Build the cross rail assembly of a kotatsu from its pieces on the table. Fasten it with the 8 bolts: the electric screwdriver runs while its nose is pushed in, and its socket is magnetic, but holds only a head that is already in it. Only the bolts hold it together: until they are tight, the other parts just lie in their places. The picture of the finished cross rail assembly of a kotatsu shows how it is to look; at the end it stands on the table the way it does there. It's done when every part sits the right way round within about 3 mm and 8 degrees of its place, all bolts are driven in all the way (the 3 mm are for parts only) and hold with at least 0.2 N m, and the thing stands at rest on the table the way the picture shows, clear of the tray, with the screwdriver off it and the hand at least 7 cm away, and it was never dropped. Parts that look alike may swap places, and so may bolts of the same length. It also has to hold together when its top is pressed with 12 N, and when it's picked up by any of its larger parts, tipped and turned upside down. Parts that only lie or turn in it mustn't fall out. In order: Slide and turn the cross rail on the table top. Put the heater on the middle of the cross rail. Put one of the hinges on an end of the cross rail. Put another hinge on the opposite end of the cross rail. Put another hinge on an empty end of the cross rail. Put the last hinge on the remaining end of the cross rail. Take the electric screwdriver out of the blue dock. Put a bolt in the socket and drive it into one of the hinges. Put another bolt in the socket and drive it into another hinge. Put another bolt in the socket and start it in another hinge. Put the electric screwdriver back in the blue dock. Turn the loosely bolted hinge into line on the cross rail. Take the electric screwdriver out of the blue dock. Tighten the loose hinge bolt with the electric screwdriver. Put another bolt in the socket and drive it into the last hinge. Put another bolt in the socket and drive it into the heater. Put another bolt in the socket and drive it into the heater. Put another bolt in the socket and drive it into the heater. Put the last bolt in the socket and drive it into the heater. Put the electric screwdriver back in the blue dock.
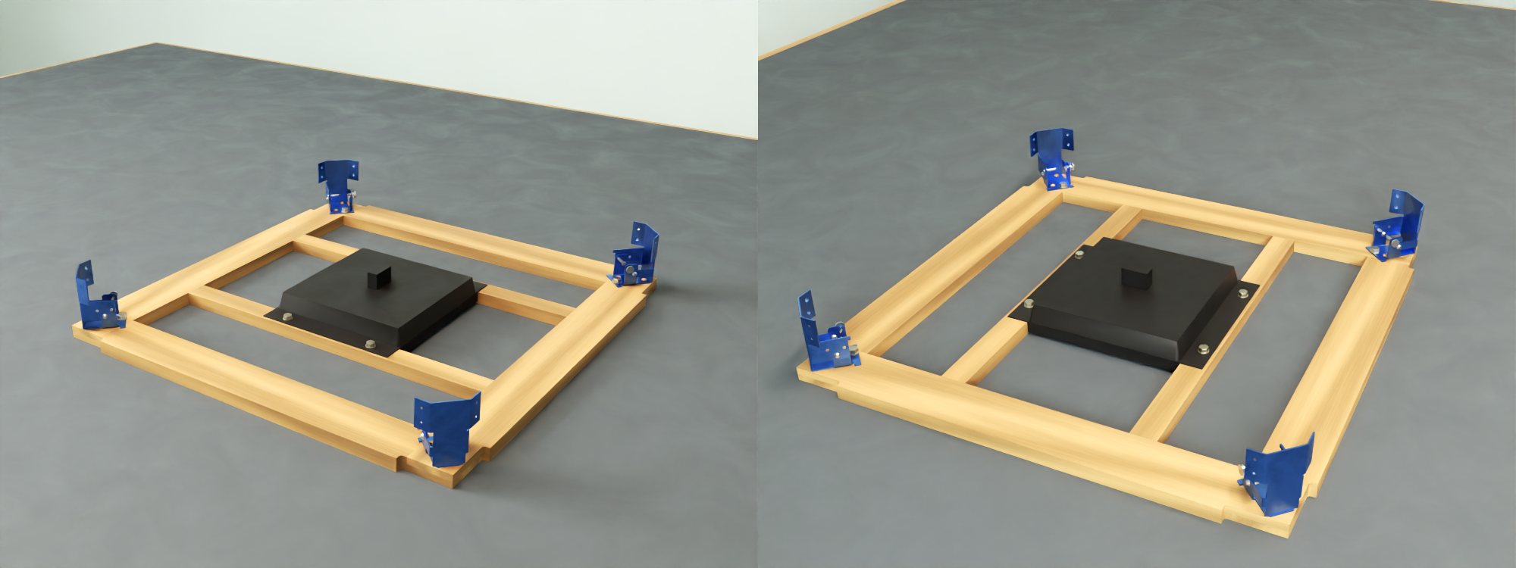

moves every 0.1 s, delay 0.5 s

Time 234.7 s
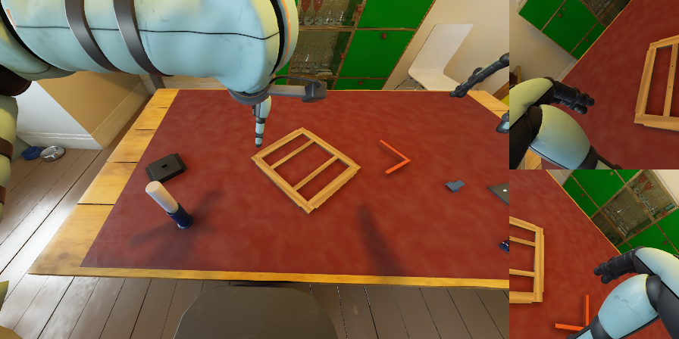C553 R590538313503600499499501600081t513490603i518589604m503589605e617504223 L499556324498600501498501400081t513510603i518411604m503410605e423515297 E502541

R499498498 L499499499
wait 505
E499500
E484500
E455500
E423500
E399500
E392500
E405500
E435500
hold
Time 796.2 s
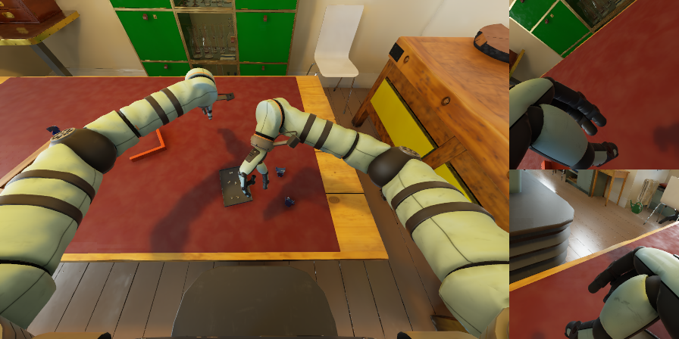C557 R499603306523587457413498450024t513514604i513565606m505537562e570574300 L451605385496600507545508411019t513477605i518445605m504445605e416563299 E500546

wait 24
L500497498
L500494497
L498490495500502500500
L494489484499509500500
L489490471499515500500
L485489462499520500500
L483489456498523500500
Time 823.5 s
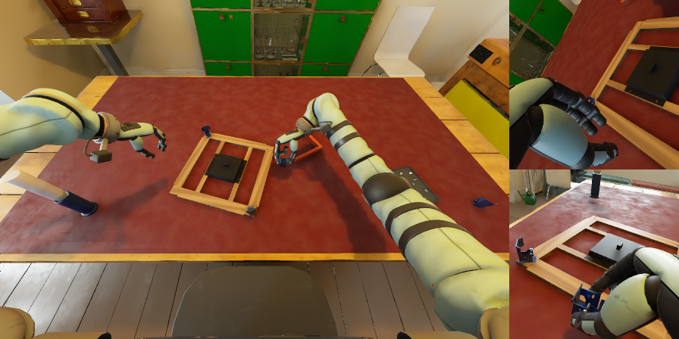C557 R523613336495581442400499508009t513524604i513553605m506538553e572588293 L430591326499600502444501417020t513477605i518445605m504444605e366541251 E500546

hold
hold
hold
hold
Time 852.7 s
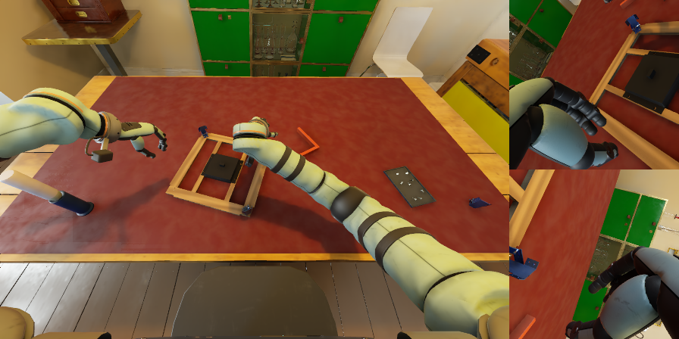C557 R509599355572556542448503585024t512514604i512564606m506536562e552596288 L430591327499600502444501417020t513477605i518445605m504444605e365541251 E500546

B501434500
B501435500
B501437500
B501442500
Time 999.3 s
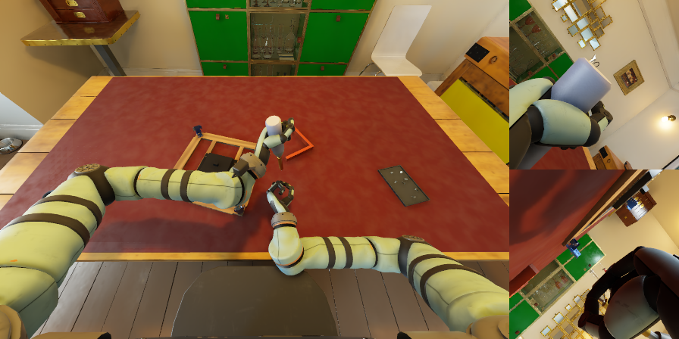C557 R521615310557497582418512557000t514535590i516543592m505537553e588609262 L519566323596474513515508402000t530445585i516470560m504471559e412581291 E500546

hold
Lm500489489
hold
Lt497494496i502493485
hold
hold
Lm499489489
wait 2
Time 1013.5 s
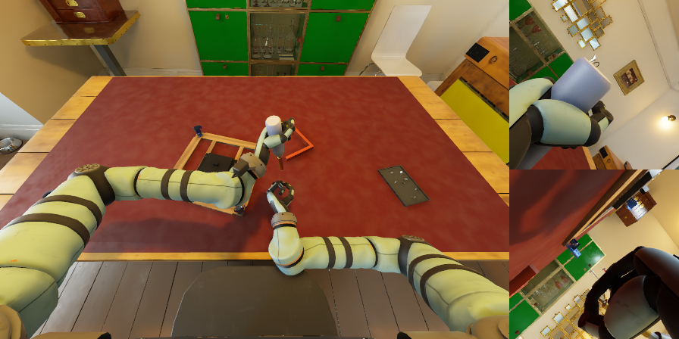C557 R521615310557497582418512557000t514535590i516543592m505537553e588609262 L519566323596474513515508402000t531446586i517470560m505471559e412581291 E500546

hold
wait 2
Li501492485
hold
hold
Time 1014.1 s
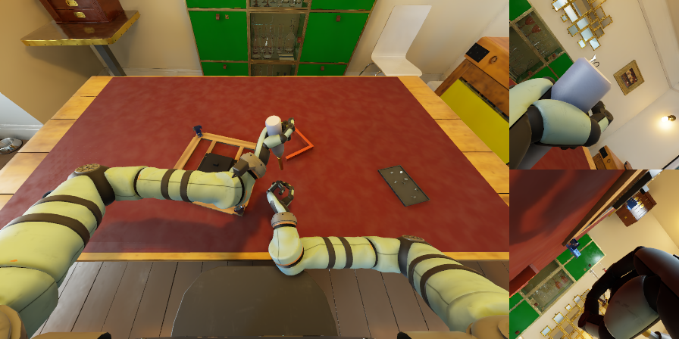C557 R521615310557497582418512557000t514535590i516543592m505537553e588609262 L519566323596474513515508402000t530445586i516470560m504471559e412581291 E500546

Lt498494496
hold
hold
Lt498494496
hold
hold
Lm501489489
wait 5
Lm500489489
Li502493485
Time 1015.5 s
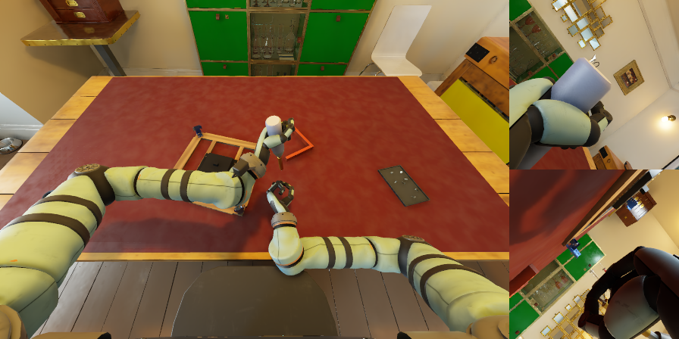C557 R521615310557497582418512557000t514535590i516543592m505537553e588609262 L519566323596474513515508402000t530445585i516470560m505471559e412581291 E500546

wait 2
Lm499489489
R499499496t501504498i501496497m500500501 L499495498
R498498493t501500499i500501499m500500504 L498491497
R508498494500501502500t500496500i499505500m500498505 L493491494500503502500t498494497
R524498499499503505500t501494500i499507500m500499505 L486494489500507504500
R537498504498505508500m500500503e530486491 L481498483500511505500
R546499506498506509500m500500502 L478503480500514505500
R549498507498506509500t500499500i500501500m500500502 L476507479500516506500
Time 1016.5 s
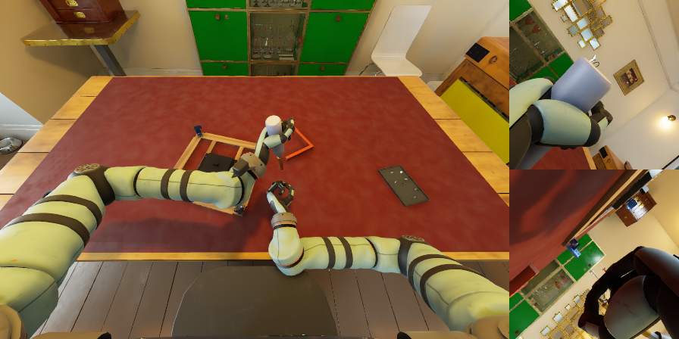C557 R521615309557498582418512557000t514535590i516543592m505537553e588609262 L519565322596474513515508401000t530445585i516470560m504471559e411580291 E500546

R550497507498506509500m500500502e537473486 L475508479500516506500
R550497506498506509500m500500502 L476507479501516506500
R550497506497506509500m500500502 L478508479501517506500m501489489
R548497506498506509500e529465487 L479509480500516506500e477506473
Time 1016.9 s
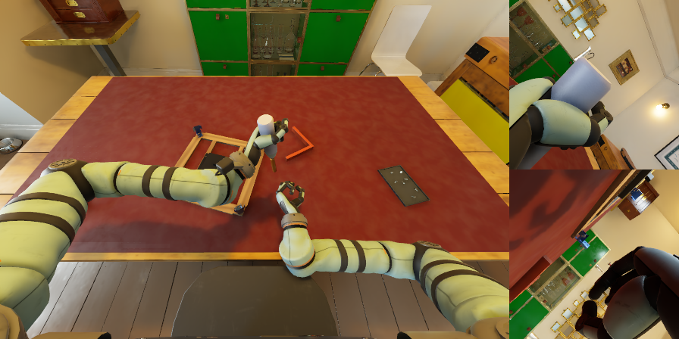C557 R533615310561505579421506561001t515530590i515550592m505536559e601604257 L513564317598479501503508400000t530445586i516470560m504471559e399573288 E500546

R545497506498506508500m500501501 L481509482500514507500e481495481
R544497507498506508500 L483511484500512507500
R547497507498506508500 L486515486500511505500
R549497506498506509500 L490517489500509503500t498494495
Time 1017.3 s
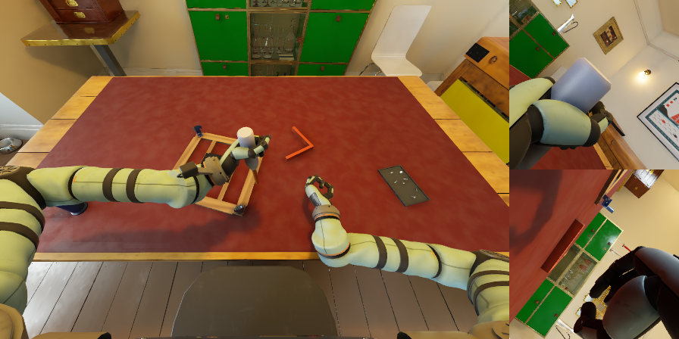C557 R556614314566517573426497567001t515529590i515550592m505536561e617590250 L503568307597487478479507403000t530445586i516470560m504471559e385569278 E500546

R550498507498506509500e513457492 L494515494500505502500
R551498507497506509500 L498510497
R551497506497506509500
R551497506498506509500
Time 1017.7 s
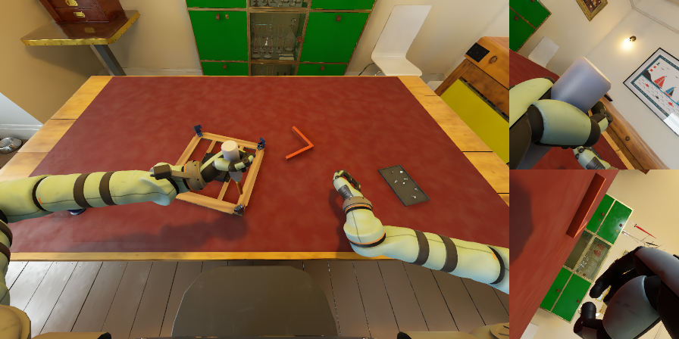C557 R576613318569529567433491573002t515529590i515550592m505537562e627573245 L495573299591495460460504409000t530445586i517470560m505471559e379561273 E500546

R551498506498506509500 Lm499489489
R549499505497506509500
R546498504498505508500 L499499499t499494497
R540498503498505507500 Lm500489488
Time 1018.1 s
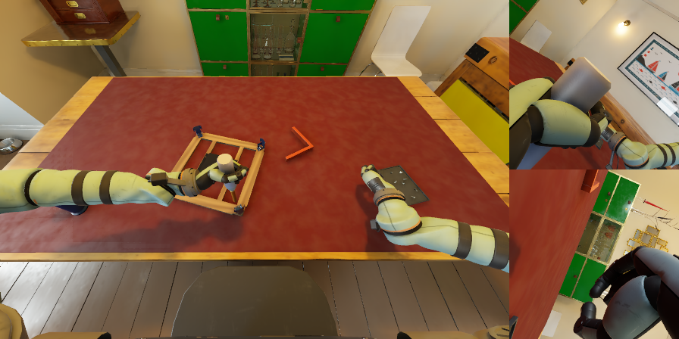C557 R599614322569541559441485579002t515529590i515550592m505537562e632555241 L493580297589496454454503411000t530445585i517470560m505471559e379560274 E500546

R527498502499504505500
R514498501499502503500
R505498500
R501498499
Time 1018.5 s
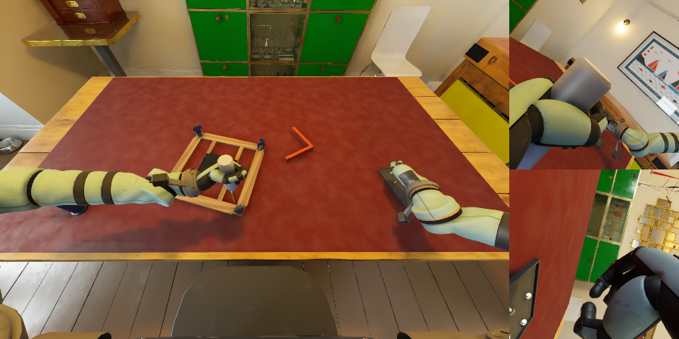C557 R621614325567553552450481585002t515529590i515550592m505537562e632544238 L493580297589496454454503411000t530445585i517470560m504471559e379560274 E500546

hold
hold
hold
Lt498493496
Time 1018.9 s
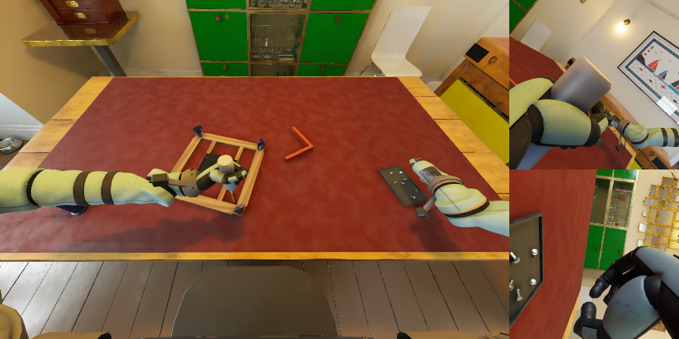C557 R631614326565559548456479587002t515529590i515550592m505537562e632541238 L493580297589496454454503411000t530445586i517470560m504471559e379560274 E500546

Lm500490488
hold
hold
hold
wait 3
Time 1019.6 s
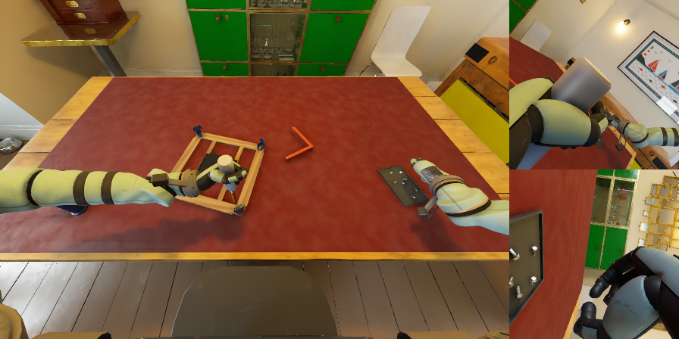C557 R632614326566559547456479587002t515529590i515550592m505537562e632542238 L493580297589496454454503411000t530445586i517470560m504471559e379560274 E500546

hold
hold
hold
Lm501490488
hold
Lt498493495
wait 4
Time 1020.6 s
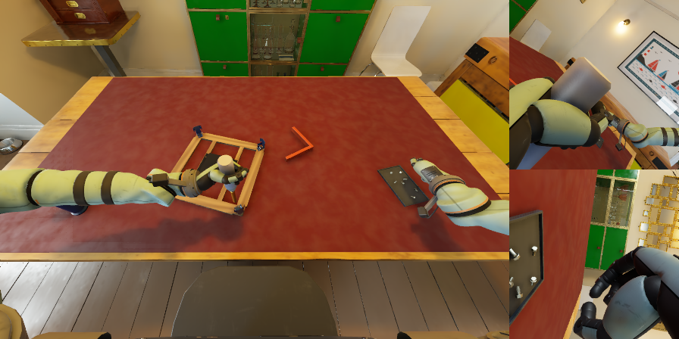C557 R632614326566559547456479587002t515529590i515550592m505537562e632542238 L493580297589496454454503411000t530445586i517470560m505471559e379560274 E500546

hold
Lm500490488
hold
hold
Lm499490488
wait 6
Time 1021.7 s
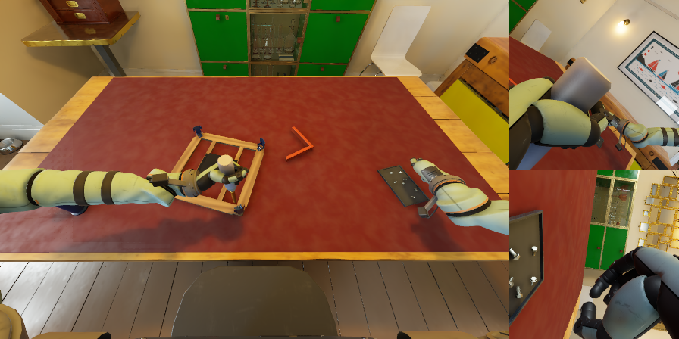C557 R632614326566559547456479587002t515529590i515550592m505537562e632542238 L493580297589496454454503411000t530445585i517470560m505471559e379560274 E500546

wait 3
Lm501489488
Lt498493496
hold
R500499499499502504500 L500504499501500501500
R500501500498505509500 L500510499502500501500
R500502501497509514500 L499514499
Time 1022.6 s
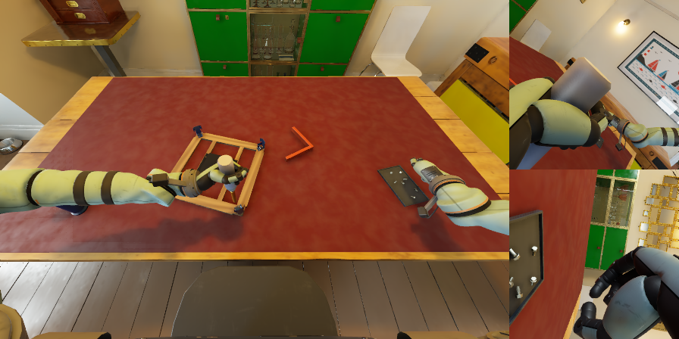C557 R632614326566559547456479587002t515529590i515550592m505537562e632542238 L493580297589496454454503411000t530445585i517470560m504471559e379560274 E500546

R500502501495512519500 L499515499501500501500
R500502501494513521500 L501512497
R501503500494513521500 L502507495
R502503499494513522500 L501503496i501493485m499490488
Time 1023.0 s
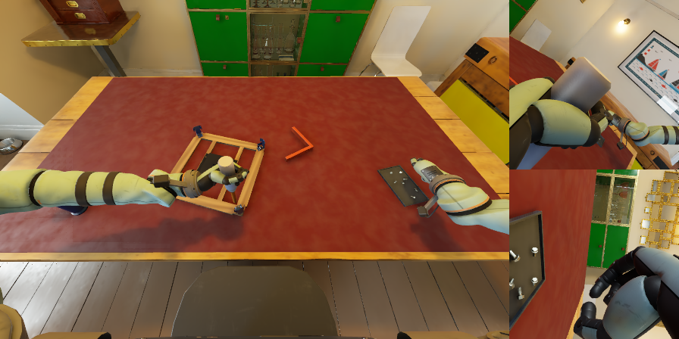C557 R632615326563564544460478589002t515529590i515550592m505537562e632541238 L493583297589497454454503411000t530445586i517470560m505471559e380561275 E500546

R501503499495514522500 L500501498
R501503500495514521500 L499500499
R501505501494513521500 L499500499
R501507501495512520500
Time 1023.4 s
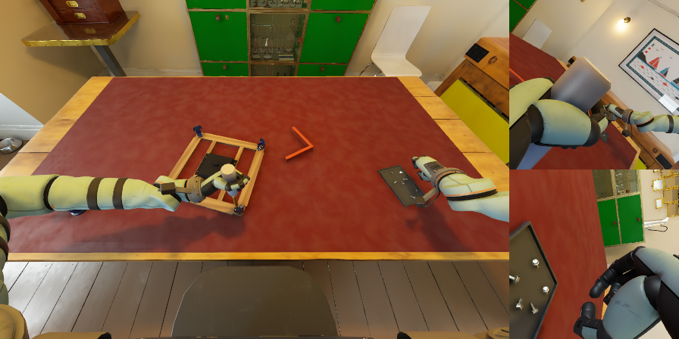C557 R632617327547584526485478596002t515529590i515550592m505537562e632540240 L494589296589498454454504411000t530445586i517470560m505471559e381565275 E500546

R501510500496510517500
R500511500498506510500 L499500499
R499510499499502503500
R499505498
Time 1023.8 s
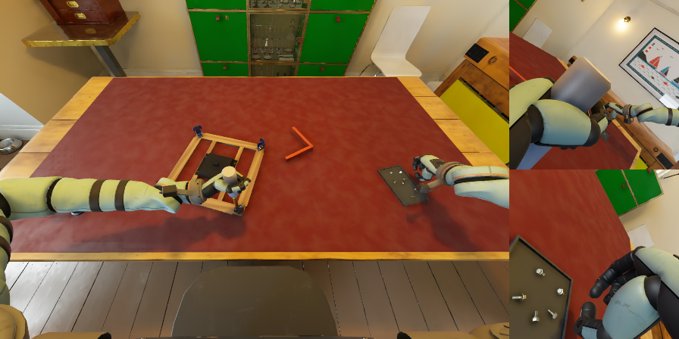C557 R632620328520597511512487598002t515529590i515550592m505537562e631540242 L494589296589499454454504411000t530445586i516470560m504471559e381566275 E500546

R499500499500500500500
Lm500490488
hold
hold
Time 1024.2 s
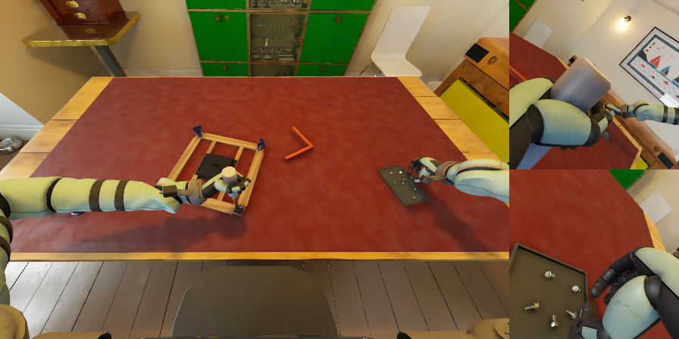C557 R633625328505600505523494597002t515529590i515550592m505537562e631543244 L494589296589499454454504411000t530445586i516470560m504471559e381566275 E500546

hold
hold
hold
Lm501490488
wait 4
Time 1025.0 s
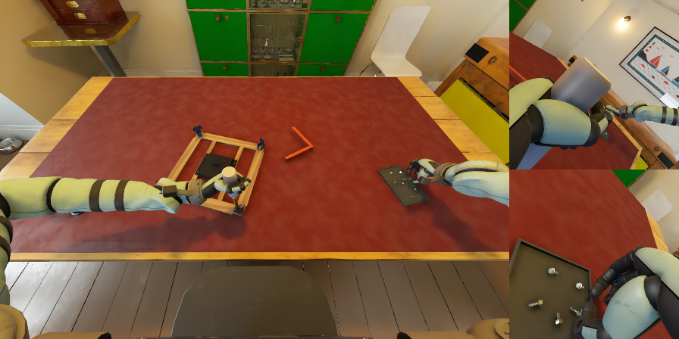C557 R633626328505600505523494597002t515529590i515550592m505537562e631544244 L494589296589499454454504411000t530445586i517470560m504471559e381566275 E500546

hold
hold
Li502493485m499490488
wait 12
L499499499
L499497499
L499497499
L500497498m501489488
hold
L499499498
L499500499
hold
L499499499
L499499499m500490488
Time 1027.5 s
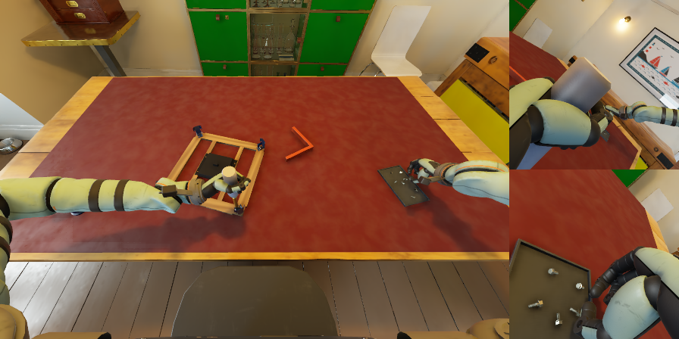C557 R633625328505600505523494597002t515529590i515550592m505537562e631544244 L494589296589498454454504411000t530445586i517470560m505471559e381566274 E500546

hold
hold
Li501493485m499490488
hold
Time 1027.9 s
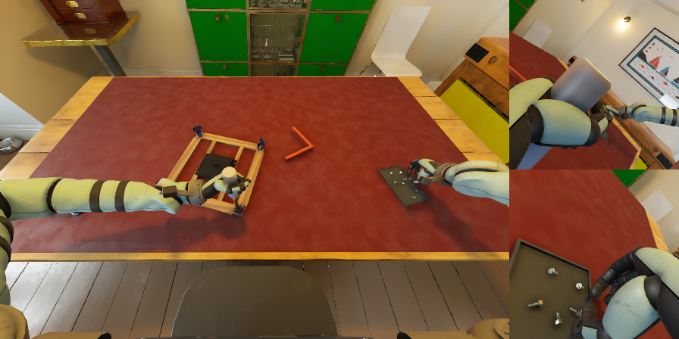C557 R633625328505600505523494597002t515529590i515550592m505537562e631544244 L494589296589498454454504411000t530445586i517470560m505471559e381566274 E500546

hold
Lt498494496
hold
hold
hold
hold
hold
hold
Lm501489488
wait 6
Li502493485
hold
hold
Lm500490488
hold
hold
hold
L500499499
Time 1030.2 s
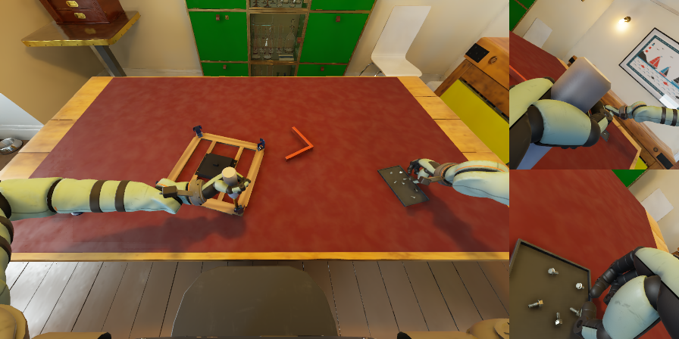C557 R633625328505600505523494597002t515529590i515550592m505537562e631544244 L494589296589498454454504411000t530445585i517470560m505471559e381566274 E500546

L500500499m499490488
L499501499
L498502499
L498503499
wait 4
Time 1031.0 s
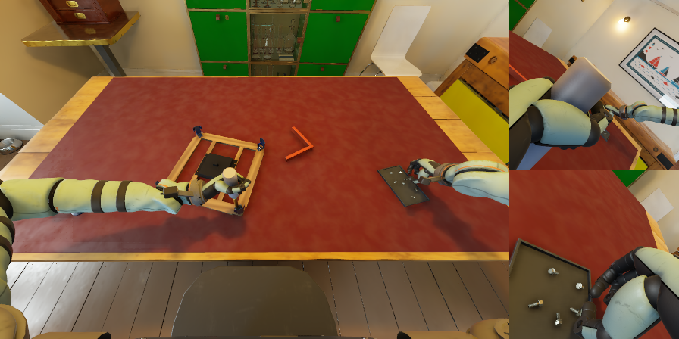C557 R633625328505600505523494597002t515529590i515550592m505537562e631544244 L494590296589498454454504411000t530445585i517470560m504471559e381566275 E500546

L499501500
Lm500490488
L498501500
hold
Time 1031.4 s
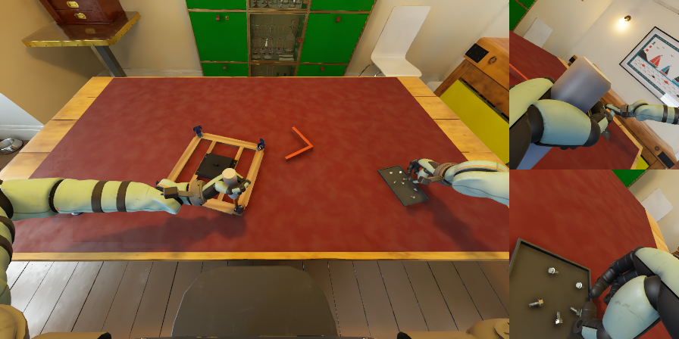C557 R633626328505600505523494597002t515529590i515550592m505537562e631544245 L494591296589499454454504411000t530445585i517470560m504471559e381566275 E500546

L498501499t498493496
L498501499
L498501499
hold
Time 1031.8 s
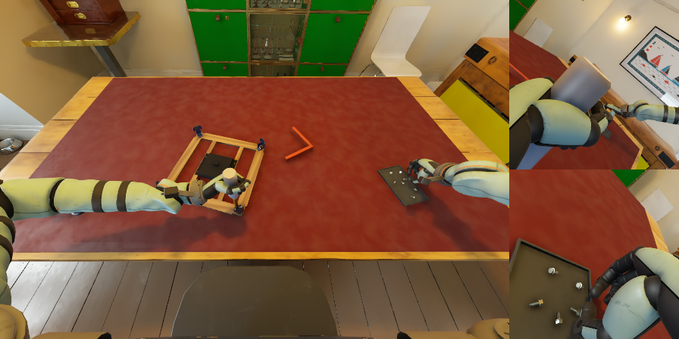C557 R633626328505600505523494597002t515529590i515550592m505537562e631544245 L494591296589499454454504411000t530445585i517470560m504471559e381566275 E500546

L499502499
hold
Lm500490488
hold
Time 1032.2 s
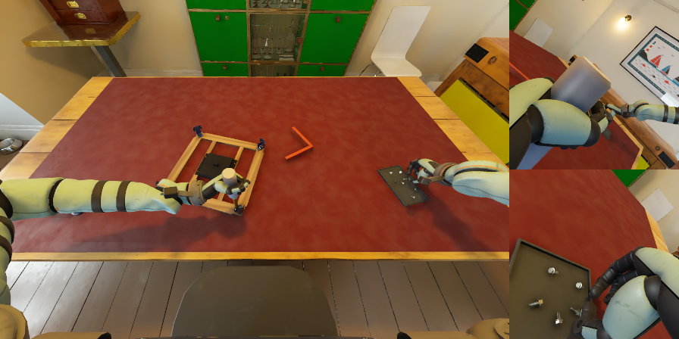C557 R633626328505600505523494597002t515529590i515550592m505537562e631544245 L494591296589499454454504411000t530445586i517470560m504471559e381566275 E500546

hold
hold
Le499509496
Li501493485
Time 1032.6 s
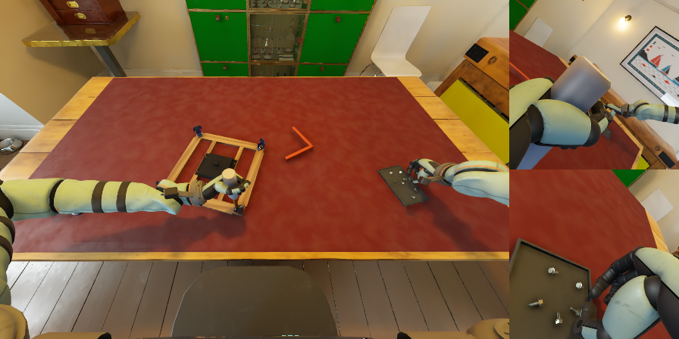C557 R633626328505600505523494597002t515529590i515550592m505537562e631544245 L494591296589499454454504411000t530445586i517470560m505471559e381566275 E500546

hold
hold
L499502500
hold
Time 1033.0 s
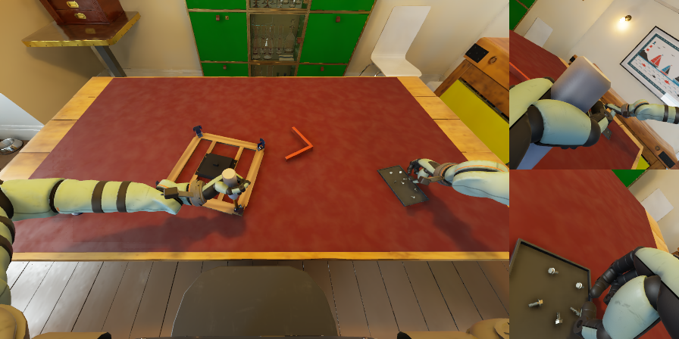C557 R633625328505600505523494597002t515529590i515550592m505537562e631544244 L494591296589499454454504411000t530445586i517470560m505471559e380567274 E500546

hold
hold
hold
hold
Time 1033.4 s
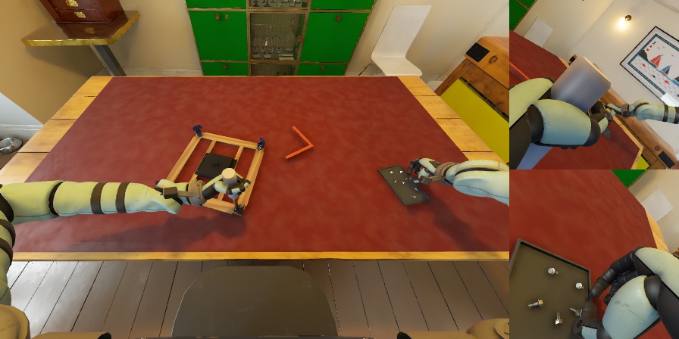C557 R633625328505600505523494597002t515529590i515550592m505537562e631543244 L494591296589499454454504411000t530445586i517470560m505471559e380568273 E500546

hold
L498502499
hold
hold
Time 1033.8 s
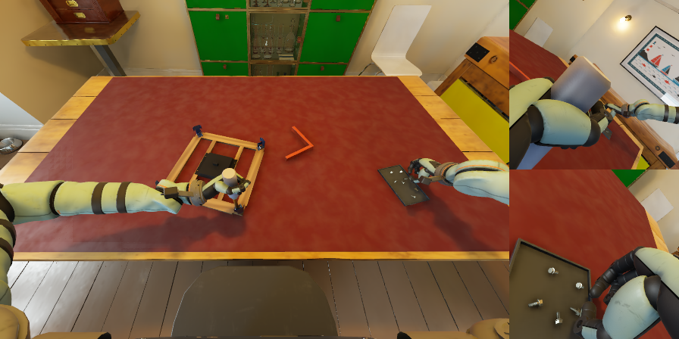C557 R633625328505600505523494597002t515529590i515550592m505537562e631543244 L494591296589499454454503411000t530445586i517470560m505471559e380568274 E500546

hold
hold
hold
hold
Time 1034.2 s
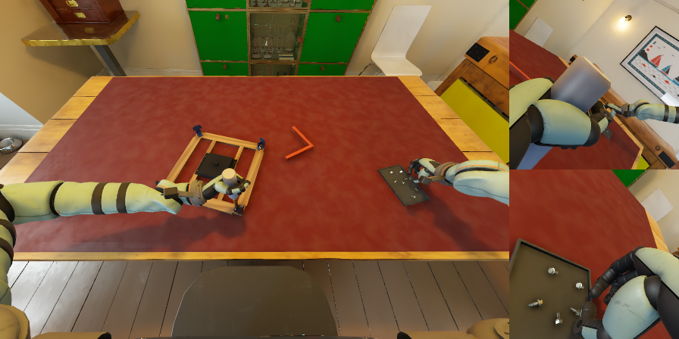C557 R633625328505600505523494597002t515529590i515550592m505537562e631543244 L494592296589499454454504411000t530445586i517470560m505471559e380568273 E500546

hold
hold
L499501500
hold
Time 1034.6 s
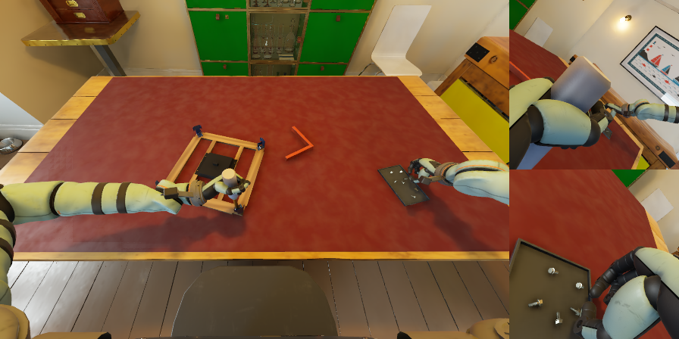C557 R633625328505600505523494597002t515529590i515550592m505537562e631543244 L494592296589499454454504411000t530445586i517470560m505471559e380568273 E500546

Lm500490487
hold
L499502499
hold
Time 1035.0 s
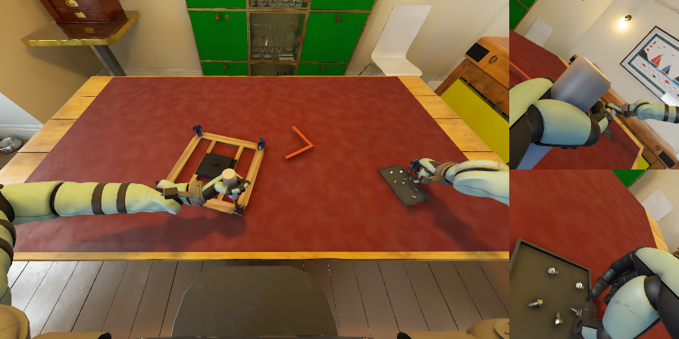C557 R633625328505600505523494597002t515529590i515550592m505537562e631543244 L494592296589499454454504411000t530445586i517470560m505471559e380568273 E500546

hold
L498501500
hold
Lt499494496
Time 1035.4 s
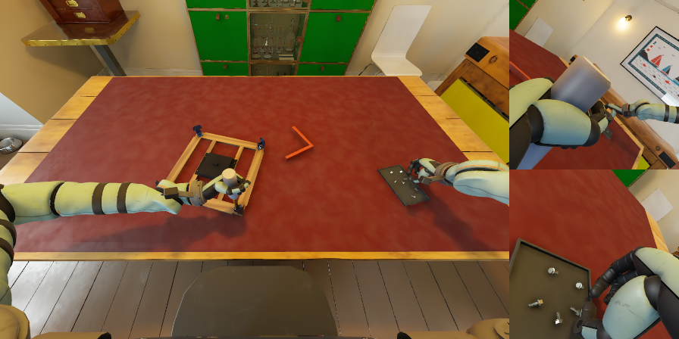C557 R633625328505600505523494597002t515529590i515550592m505537562e631543244 L494592296589499454454504411000t530445586i517470560m505471559e381568273 E500546

hold
hold
hold
hold
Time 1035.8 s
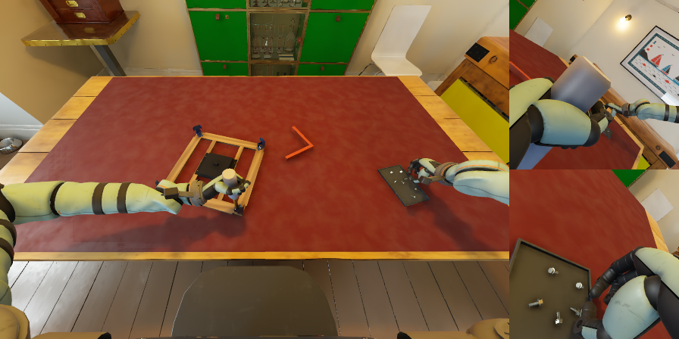C557 R633625328505600505523494597002t515529590i515550592m505537562e631543244 L494592296589499454454504411000t530445586i517470560m505471559e381568274 E500546

Lm499490487
Le501507497
hold
hold
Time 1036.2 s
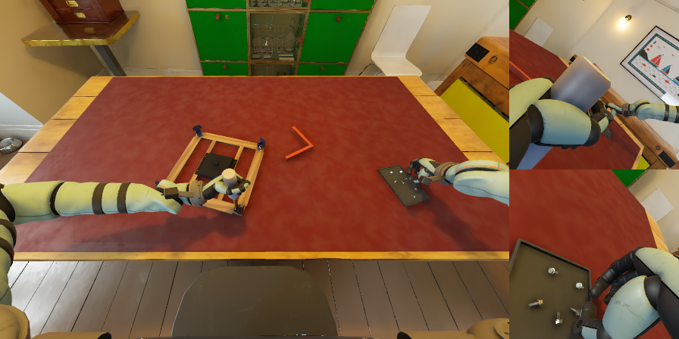C557 R633625328505600505523494597002t515529590i515550592m505537562e631543244 L494592296589499454454504411000t531445586i517470560m505471559e381568274 E500546

hold
hold
Lt498494496
hold
